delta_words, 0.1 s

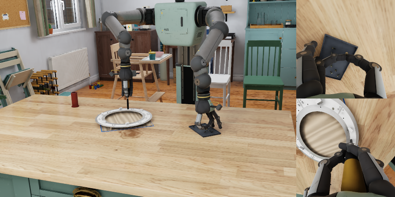R -139 503 1803, 0 100 -8, 8 8 99, 21, tips 0 -5 144, 23 -7 140, 0 34 146, -23 -9 141. L 251 595 1459, 5 99 -9, -78 -2 -62, 0, tips 0 9 129, 23 -78 145, 0 -5 130, -23 -78 145. Base. Camera 622, -1 28 96, 100 4 0

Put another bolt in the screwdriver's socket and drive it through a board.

R left 1 down 8 tipaway 0 close 15t500516492i500500501m500473492r500500499 L right 0t500496498i500500500m500507496r500500500 B500500500
